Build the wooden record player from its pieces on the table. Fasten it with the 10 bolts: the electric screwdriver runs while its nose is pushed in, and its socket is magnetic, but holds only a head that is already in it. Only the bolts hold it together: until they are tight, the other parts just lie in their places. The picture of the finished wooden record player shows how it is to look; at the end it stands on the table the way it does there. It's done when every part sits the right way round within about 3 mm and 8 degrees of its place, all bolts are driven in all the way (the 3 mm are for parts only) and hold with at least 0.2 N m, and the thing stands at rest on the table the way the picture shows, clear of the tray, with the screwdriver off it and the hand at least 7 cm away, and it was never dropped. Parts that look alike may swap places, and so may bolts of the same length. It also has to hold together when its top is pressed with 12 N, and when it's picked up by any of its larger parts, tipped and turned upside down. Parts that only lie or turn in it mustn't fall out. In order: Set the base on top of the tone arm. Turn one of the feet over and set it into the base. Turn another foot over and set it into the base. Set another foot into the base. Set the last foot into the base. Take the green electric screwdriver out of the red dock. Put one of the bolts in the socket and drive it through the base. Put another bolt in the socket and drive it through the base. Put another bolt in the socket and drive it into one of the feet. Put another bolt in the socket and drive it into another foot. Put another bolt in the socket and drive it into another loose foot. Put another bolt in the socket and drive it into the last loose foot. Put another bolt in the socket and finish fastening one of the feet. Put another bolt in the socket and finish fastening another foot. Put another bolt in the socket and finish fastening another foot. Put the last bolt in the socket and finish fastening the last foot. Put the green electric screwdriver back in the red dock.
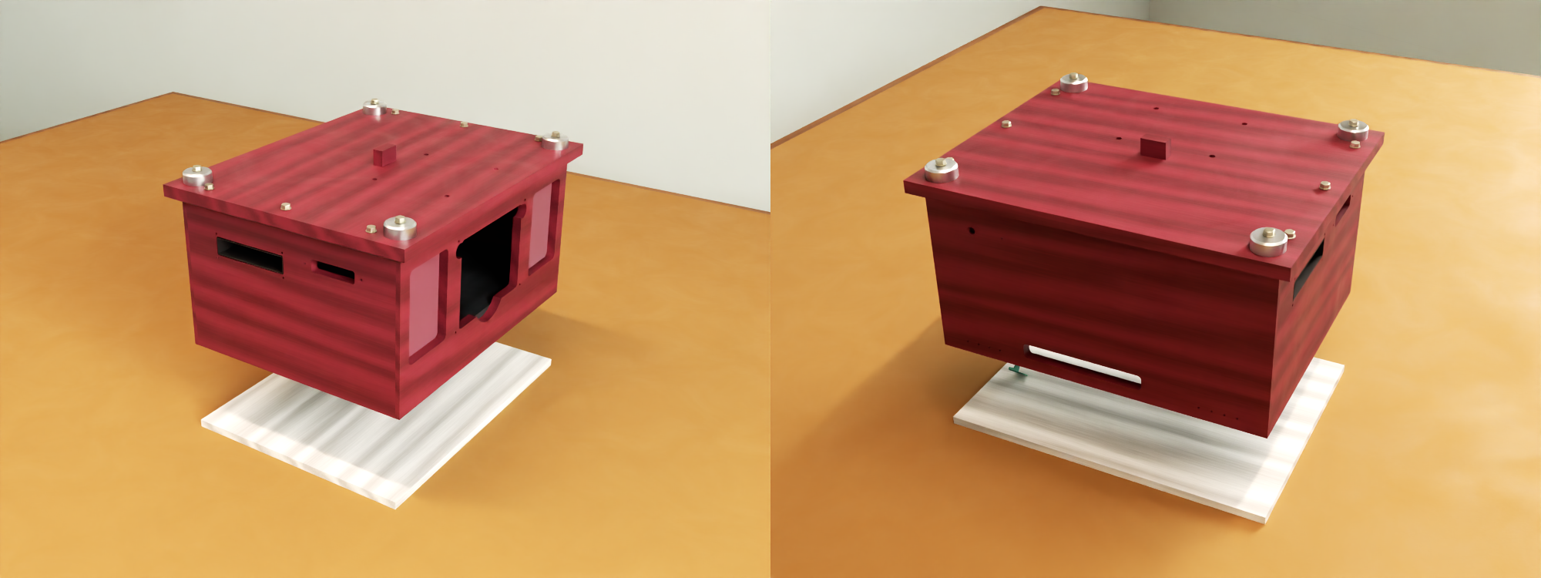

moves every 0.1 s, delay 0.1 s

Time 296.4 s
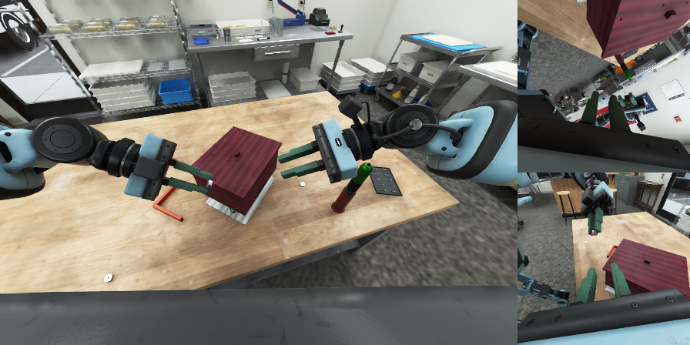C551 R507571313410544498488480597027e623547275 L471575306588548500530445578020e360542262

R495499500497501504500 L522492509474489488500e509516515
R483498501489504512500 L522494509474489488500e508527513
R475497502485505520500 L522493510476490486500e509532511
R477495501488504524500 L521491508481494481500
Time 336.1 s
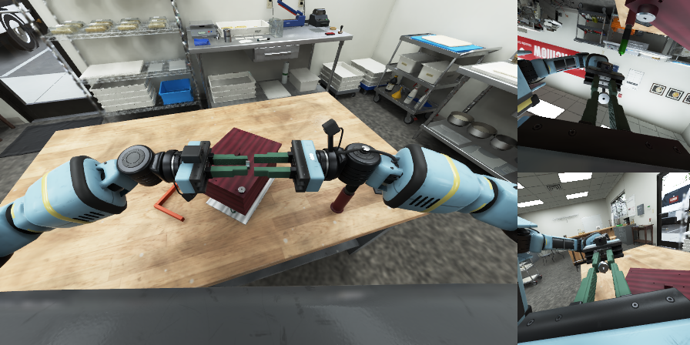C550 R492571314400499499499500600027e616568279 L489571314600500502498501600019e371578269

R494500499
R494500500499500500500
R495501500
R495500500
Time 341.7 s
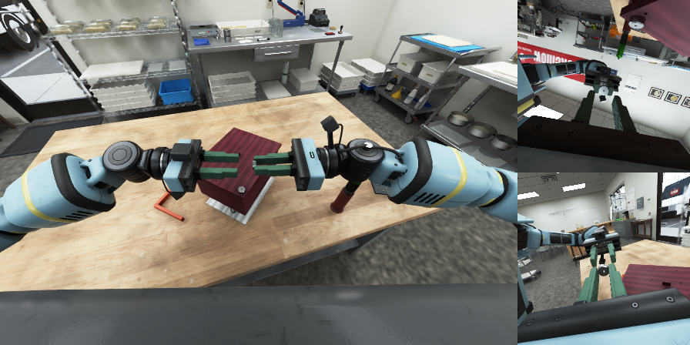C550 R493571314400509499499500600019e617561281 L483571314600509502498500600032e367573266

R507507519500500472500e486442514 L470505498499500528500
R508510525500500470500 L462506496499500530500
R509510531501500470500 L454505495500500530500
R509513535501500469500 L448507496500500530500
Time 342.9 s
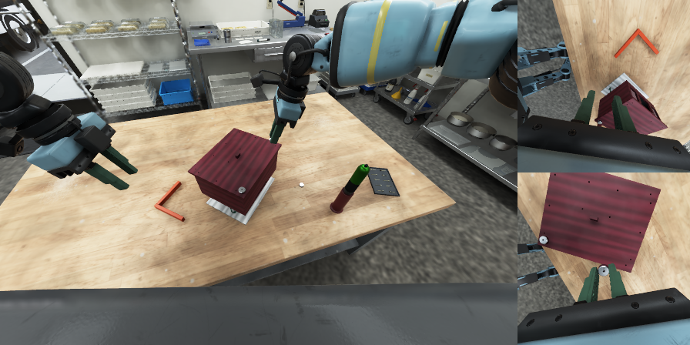C550 R506586355481598499499500600019e568514300 L421578309522598501497499600032e356541255

R506517524500499489500 L460503497499501514500e496498489
R504518513e486522506 L474503497
R500506507 L487499499
hold
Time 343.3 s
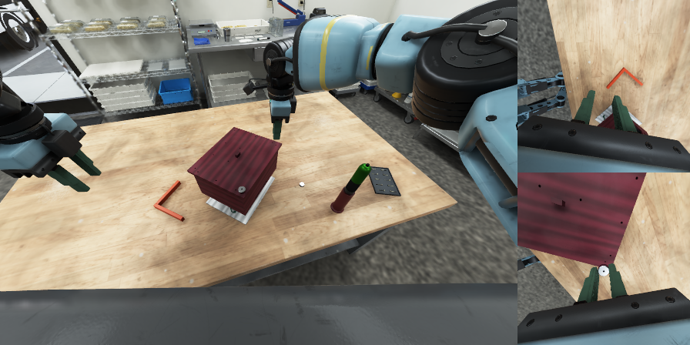C551 R509591365500600500499500600019e554523303 L403578308500600501497499600032e354541250

hold
R499500500 L500499500
hold
hold
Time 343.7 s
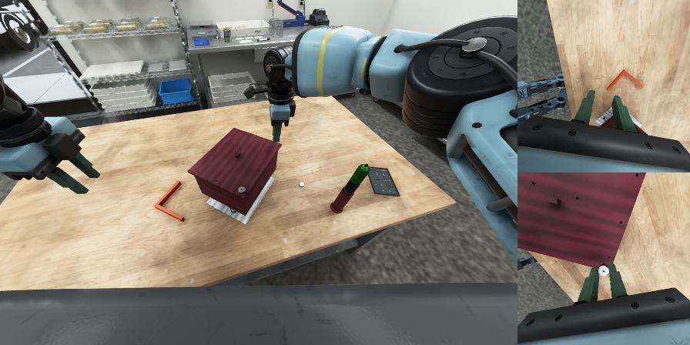C551 R509594366500600500499500600019e554525304 L402579308500600500498500600032e354541250

hold
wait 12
R500501500
R500502500
R501504500
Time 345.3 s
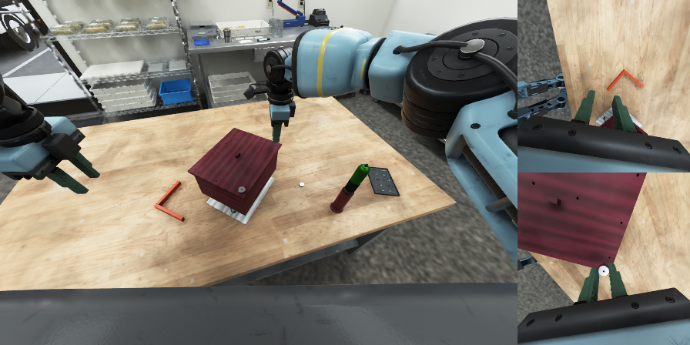C550 R509595365499600499499501600019e554526304 L402579308500600500498500600032e354541250

R501505501
R501506501
R500506500
R500506499
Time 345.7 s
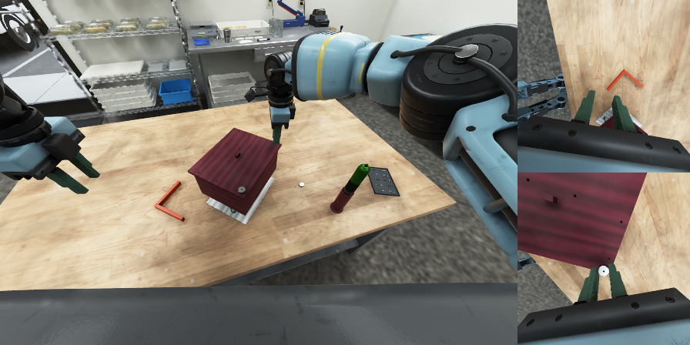C551 R509597366499600499499501600019e554527304 L402579308500600500498500600032e354541250

R500506500
R501506500
R500506500
R500505500
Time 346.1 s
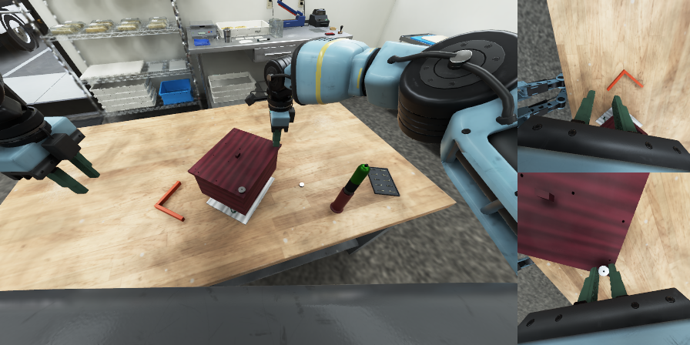C551 R509600365499600499499501600019e554528305 L402579308500600500498500600032e354541250

R500505500
R501506500
R501505500
R500500500
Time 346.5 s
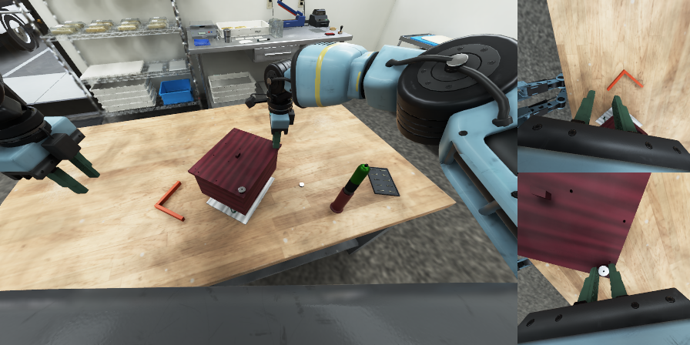C550 R509601366499600500499500600019e554529305 L402579308500600500498500600032e354541250

hold
hold
hold
hold
hold
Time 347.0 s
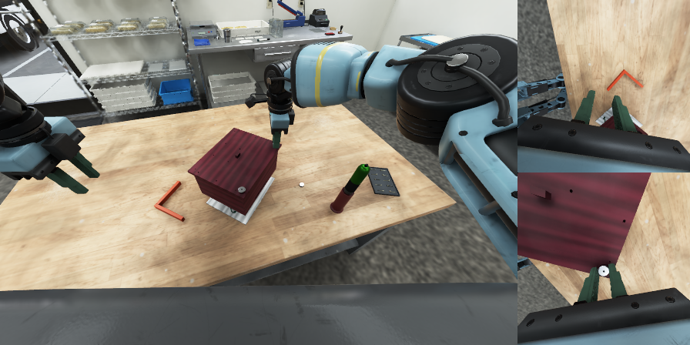C550 R509601366499600499499501600019e554529305 L402579308500600500498500600032e354541250

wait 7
R500500500500500500514
R500500500501500500511
hold
hold
hold
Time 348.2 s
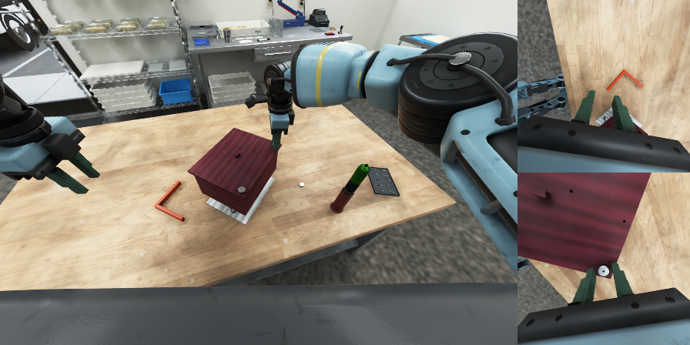C550 R509601366499600500499500600030e554529305 L402579308500600500498500600032e354541250

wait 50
R500497500 L498501498
R501491500 L494503494
R504483497499499500500 L486506488
R512475493 L476509482
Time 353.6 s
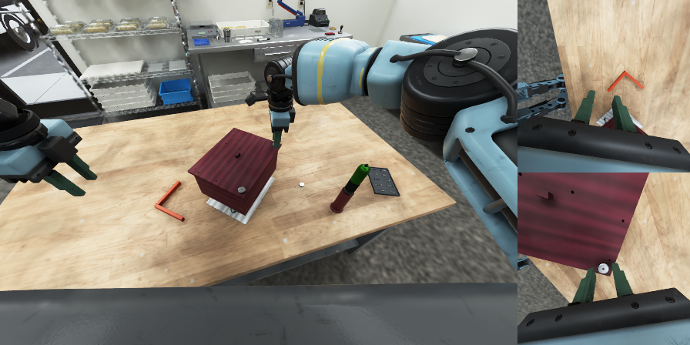C551 R510599365499600500498500600030e554528305 L400580306500600500498500600032e353541248

R522473486 L468512477
R532478478 L463515473
R537485473 L462518471500500500504
R538488471e545475482 L462520471
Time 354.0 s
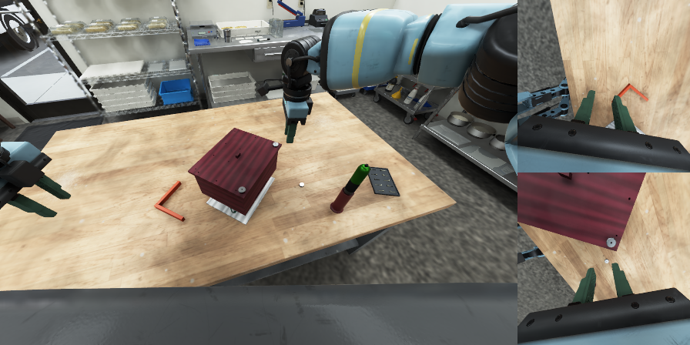C550 R520589358499600500498500600030e567518301 L386586296500600500498500600032e350544232

R540489469e547482480 L461521471e501505452
R542491468e551492478 L461521470
R544499466e554504478 L462524470
R543491469e552503474 L461521473
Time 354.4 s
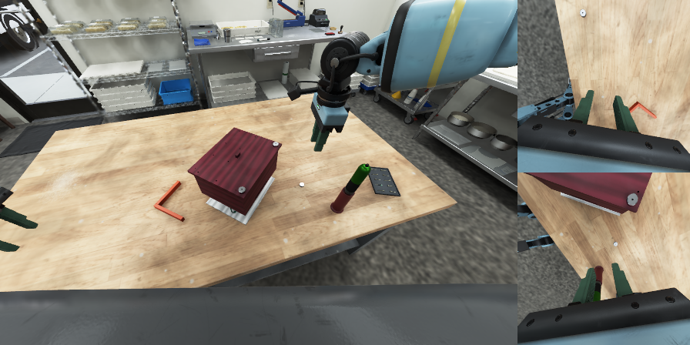C551 R538584344499600499498501600030e588510292 L369595282501600500498500600036e350546210

R543495470 L462526474
R543499472e544514473 L462529474
R542494474 L462527474
R543495472e540517467 L464528474
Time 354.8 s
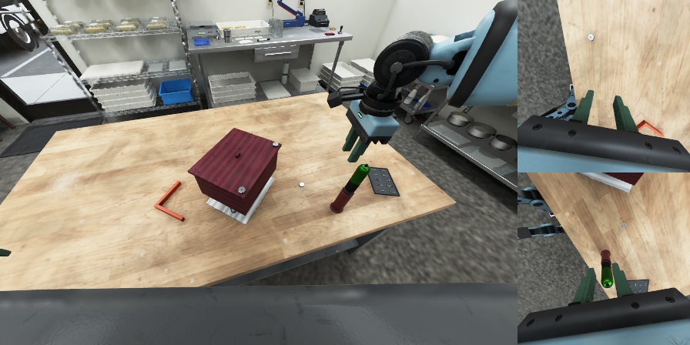C550 R557582332499600500498500600030e609513281 L352607271501600500498500600036e353546195

R542494471e538520465 L467530476
R543495470 L470535478
R541495472 L472539480
R536496474e525523466 L474542483e499505501
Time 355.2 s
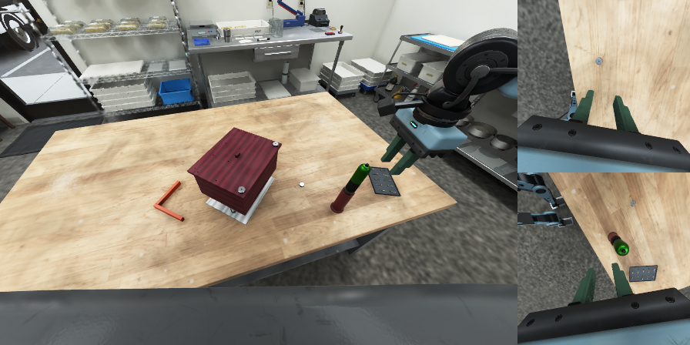C550 R575579319499600500498500600030e626521265 L338621261501600500498500600036e355546188

R529498478 L477543487
R521500486 L484541491
R512501492 L491535493
L495524497e498505507
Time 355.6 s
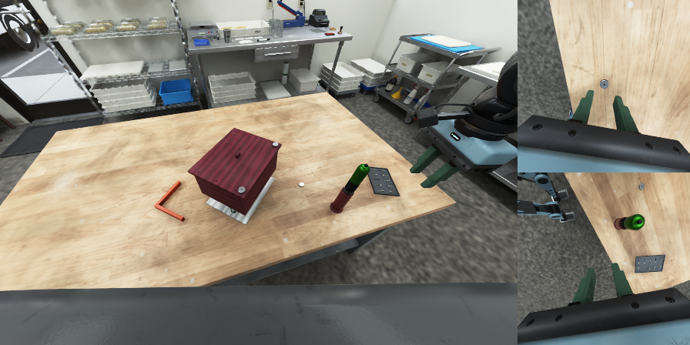C550 R586579311499600500498500600030e635530252 L330640256501600500498500600036e354548192

Re500499500 L497513498
L499505500
hold
L500501499
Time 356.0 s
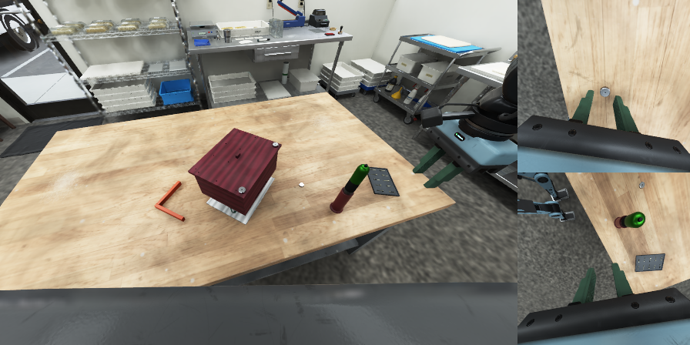C550 R587579311499600500498500600030e635530251 L329645255500600500498500600036e353549195

hold
hold
hold
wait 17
L500501500500500500503e501503498
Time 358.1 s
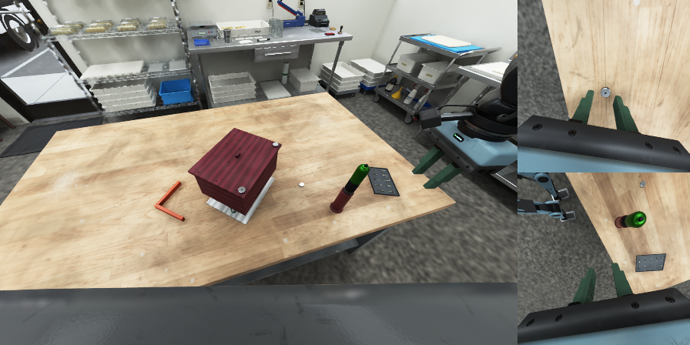C550 R587580311499600499498501600030e635530251 L329645255500600500498500600036e353549194

L500502501
L501504501500500500495
L501505502500500500493
L500506501
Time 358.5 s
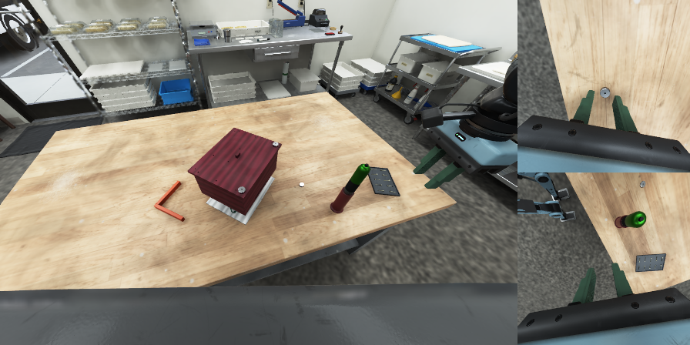C550 R587579310499600499498501600030e635530251 L329646255500600500498500600032e353549194

L500506501
L500506501
L500505501
L500505501
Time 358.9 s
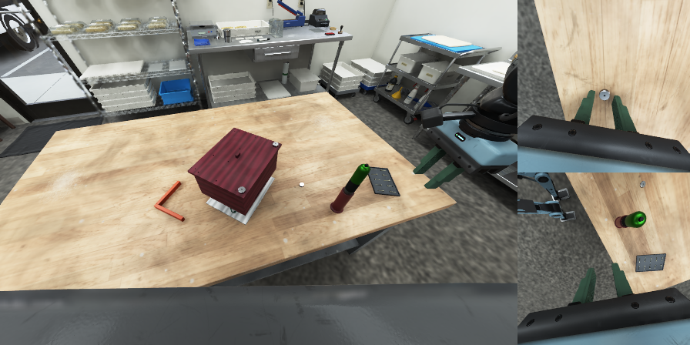C550 R587579310499600499498501600030e635530251 L329648255500600500498500600032e353550196

L500505500
L500506500
L500506500
L500505501
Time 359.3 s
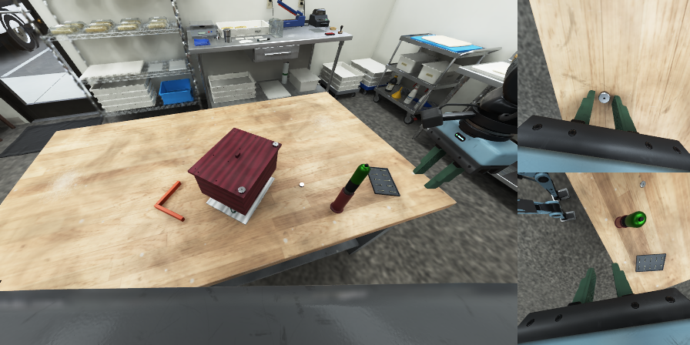C550 R587579310499600499498501600030e635530251 L329651256500600500498500600032e352550198

L500504500
L500500500
hold
hold
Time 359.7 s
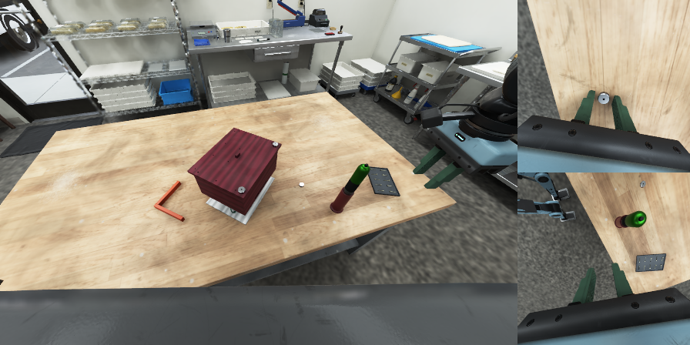C550 R587579310499600499498501600030e635530251 L329651256500600500498500600032e352550199

hold
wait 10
L500500500500500500468
hold
hold
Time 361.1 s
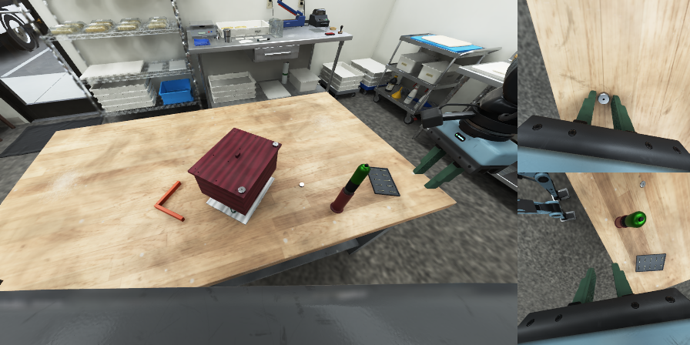C550 R587579310499600499498501600030e635530251 L329651256500600500498500600021e352550199

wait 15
L501499500
L503494502
L505487504
L509475507
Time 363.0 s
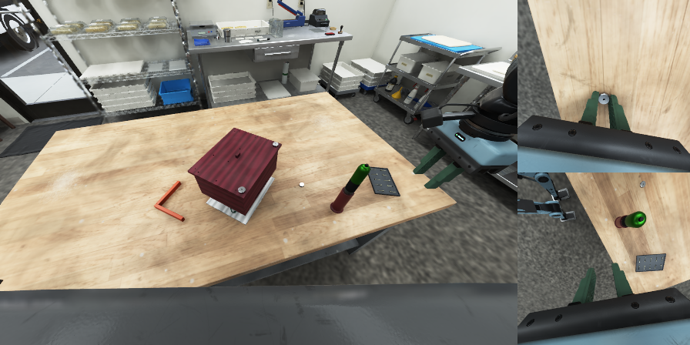C551 R587579310499600499498501600030e635530251 L330650256500600500498500600019e352550198

L515466510
L523464515
L529466521e501499498
L533470523
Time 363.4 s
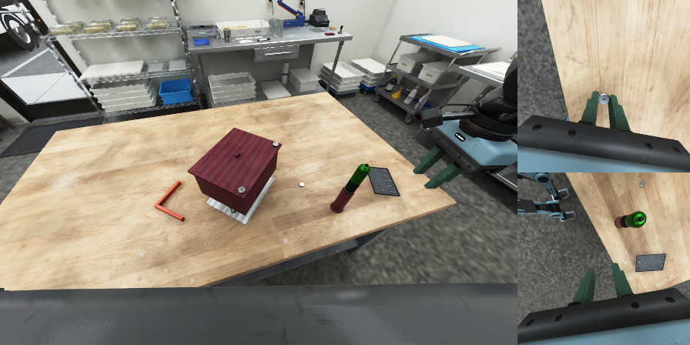C550 R587579310499600499498501600030e635530251 L336637261500600500498500600019e353547194

L536474524
L537477525
L537480525
L539481527
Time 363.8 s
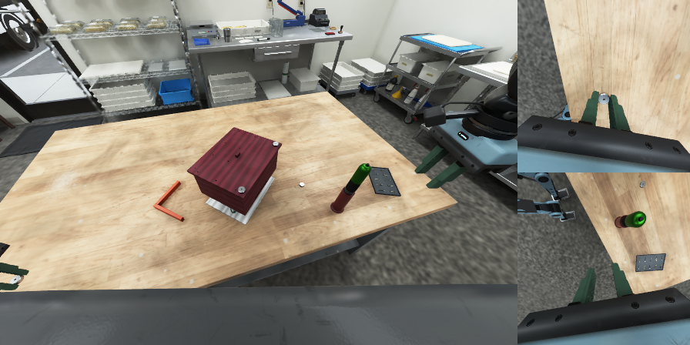C550 R587578310500600499498501600030e635530251 L351624270500600500498500600019e352546197

L540482529
L541483529
L541483529500500500500
L541484528
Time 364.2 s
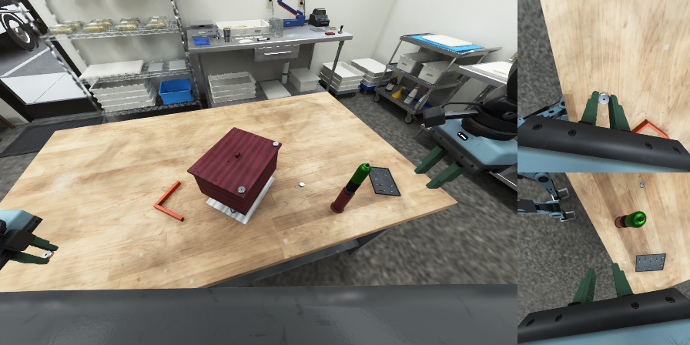C550 R587578310500600499498501600030e635530251 L368616283500600500498500600019e350546209

L542485528
L542485528
L541485528e504495547
L541486529
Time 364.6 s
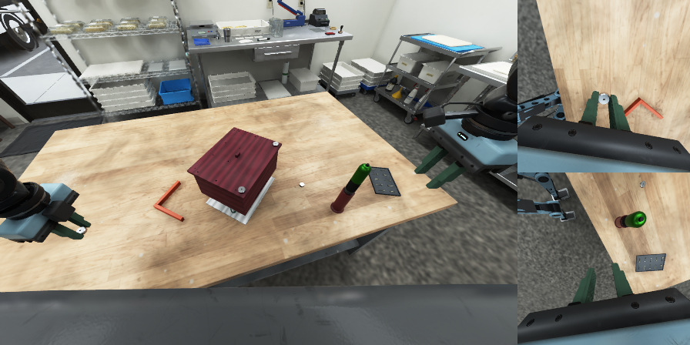C550 R587578310500600499498501600030e635530251 L386609295500600500498500600019e349547228

L542488530
L542490529e515494551
L542487531
L540488532
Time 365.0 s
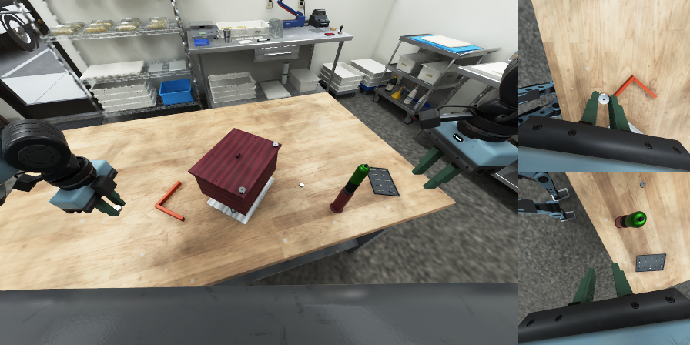C550 R587579311500600499498501600030e635530251 L405605308500600500498500600019e354545250

L539490532
L538492531
L540491530e530492540
L541490529
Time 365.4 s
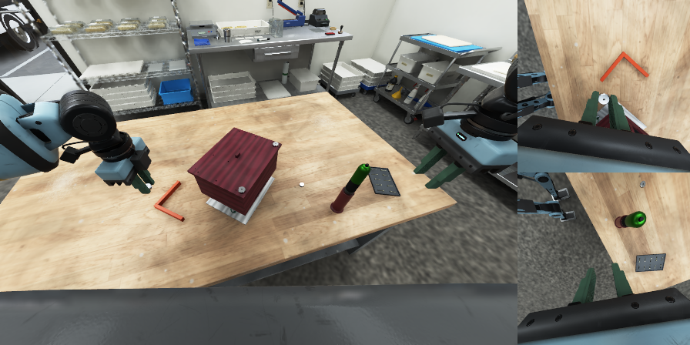C551 R587579310500600499498501600030e635530251 L422600322500600500498500600019e365542270

L541489528
L539491525
L534493522
L524496516
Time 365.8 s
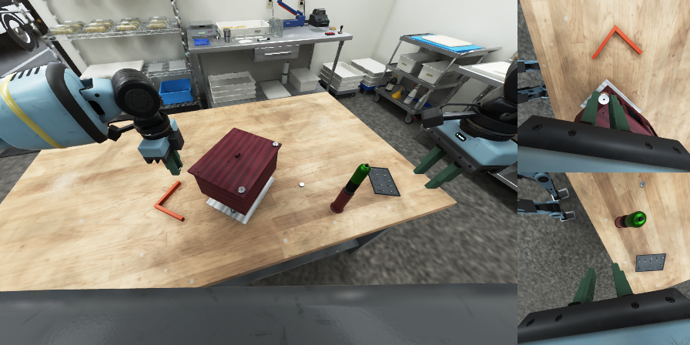C551 R587579310500600499498501600030e635530251 L439596334500600500498500600019e379539285

L513499510
L505500504
hold
hold
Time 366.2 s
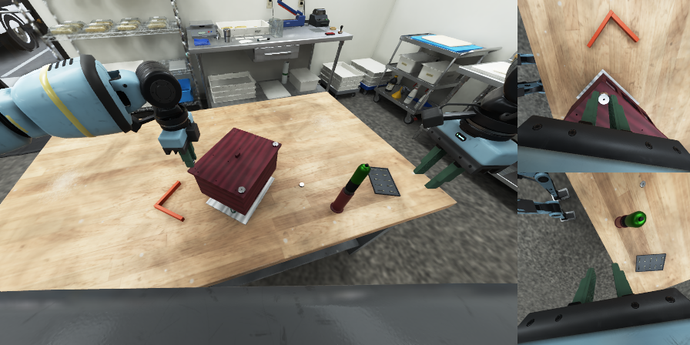C551 R587579310500600499498501600030e635530251 L446595339500600500498500600019e386539291

hold
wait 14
L500501500
L500503500
L501505500
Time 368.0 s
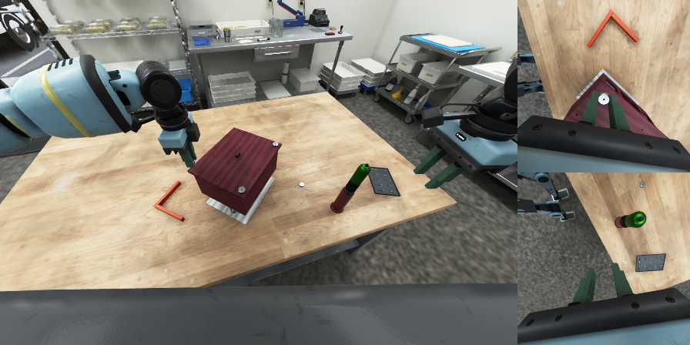C550 R587579310499600499498501600030e635530251 L446595339500600500498500600019e386539290

L501506499
L501507499
L500507500
L500506500e501499501
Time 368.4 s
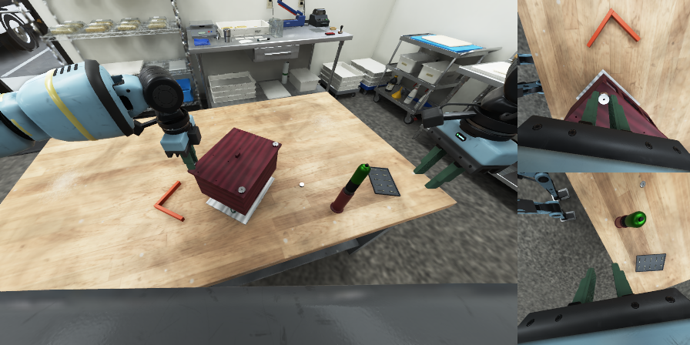C550 R587579310499600499498501600030e635530251 L447597338500600500498500600019e386540291

L501505500
L501505500
L500506500
L500507500
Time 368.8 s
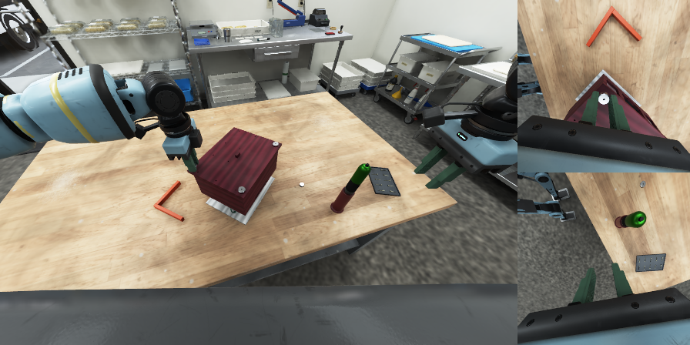C551 R587578310499600499498501600030e635530251 L447599338500600500498500600019e386540291

L500506501
L501505501
L500500500
hold
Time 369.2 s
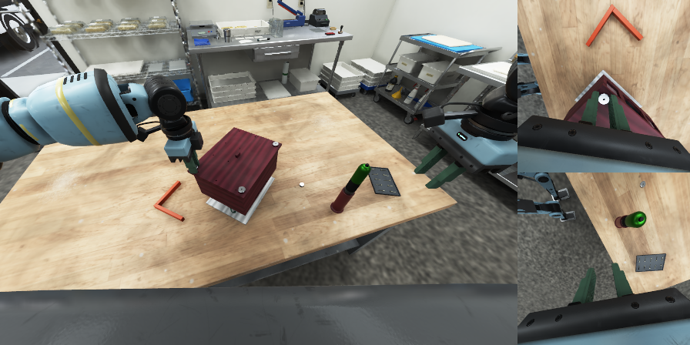C550 R587578310499600499498500600030e635530251 L447601338500600500498500600019e386541291

hold
hold
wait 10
L500500500500500500514
L500500500500500500511
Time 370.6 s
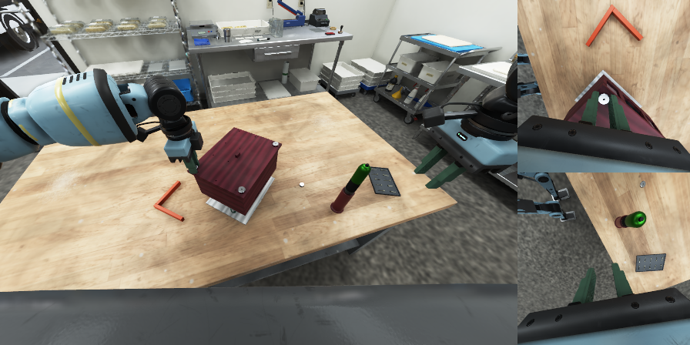C550 R587578310499600499498501600030e635530251 L447601338500600500498500600019e386541291

hold
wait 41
L500499500
L500495500
L500488500500500501500
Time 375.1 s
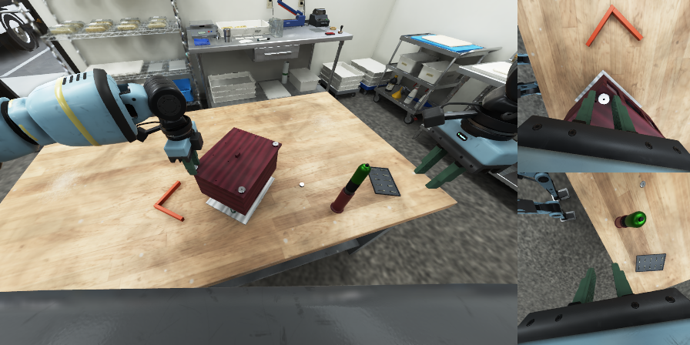C550 R587578310499600499498501600030e635530251 L447601338500600500498500600030e386541291

L501478500
L501470499
L501465500
L500467500
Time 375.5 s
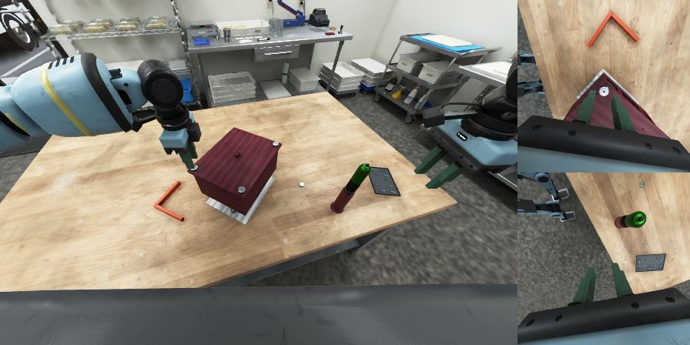C551 R587578310499600499498501600030e635530251 L447592338499600500498500600030e387538291

L500476500
L500486500
L500494501
hold
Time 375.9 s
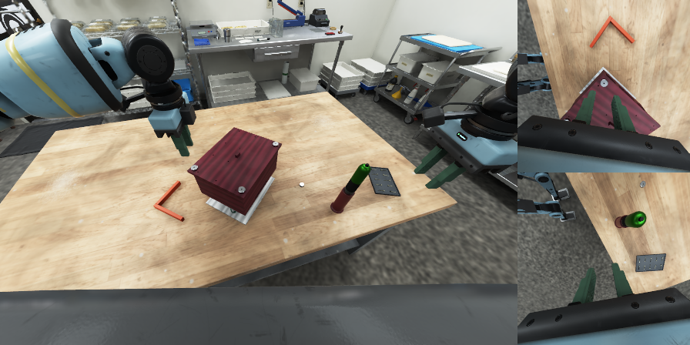C550 R587578310499600499498501600030e635530251 L447581338499600500498500600030e387533290

L500500500
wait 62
B501498500
B502494500
B503489500
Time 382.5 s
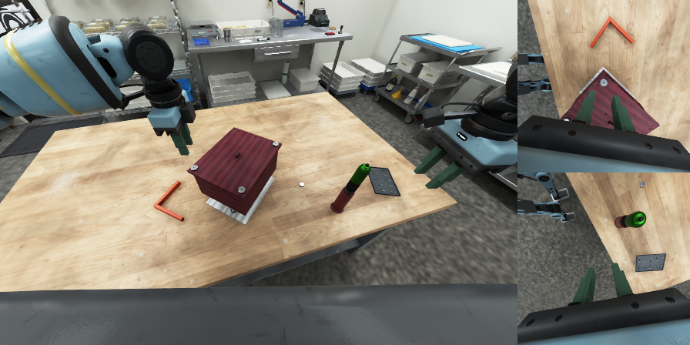C550 R587578310500600499498501600030e636530251 L447581338499600500498500600030e388533291

B504484500
B506479501
B508475501
B509472500
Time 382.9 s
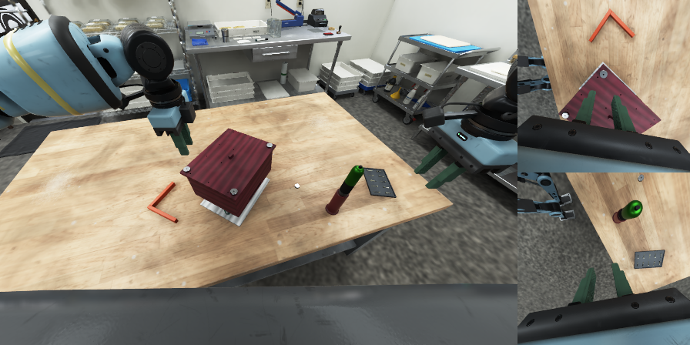C550 R587578310500600499498501600030e636530251 L447581338499600500498500600030e388533291

B509469500
B510467501
B511465501
B511463501
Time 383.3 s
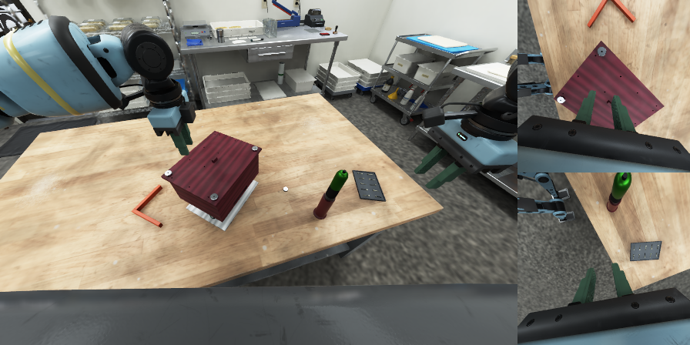C550 R587578310500600499498501600030e636530251 L447581338499600500498500600030e387533291

B511463501
B511463500
B510464500
B510466501
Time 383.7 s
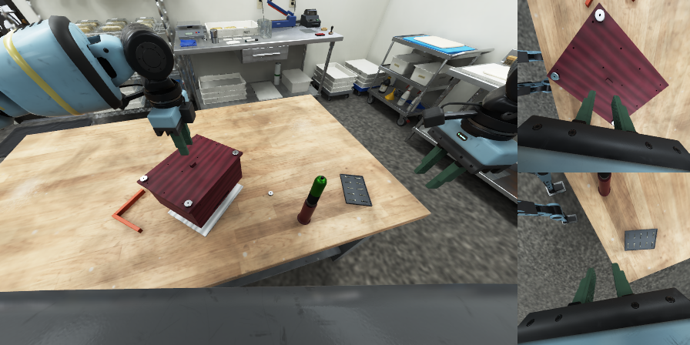C551 R587578310499600499498501600030e635530251 L447581338499600500498500600030e387533290

B510469501
B509471500
B507475500
B506479501
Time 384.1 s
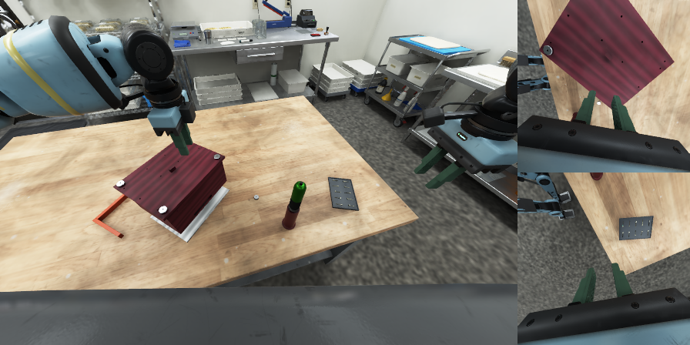C551 R587579310499600499498501600030e635530251 L447581338499600500498500600030e387533290

B505483501
B504487500
B503492500
hold
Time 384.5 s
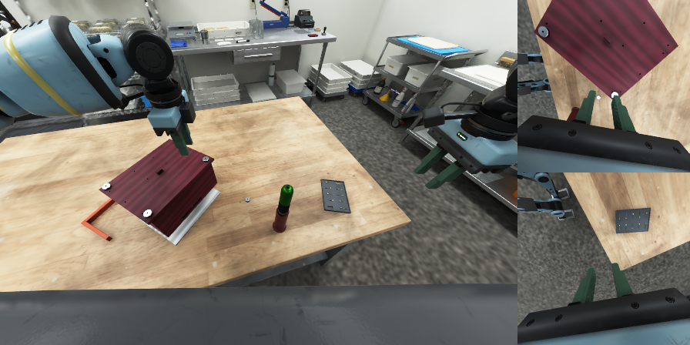C551 R587579310499600499498501600030e635530251 L447581338499600500498500600030e387533290

hold
hold
hold
hold
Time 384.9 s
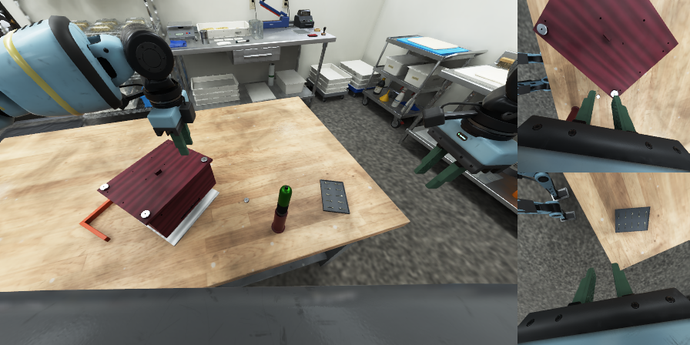C550 R587578310500600499498501600030e636530251 L447581338499600500498500600030e388533291

hold
hold
hold
hold
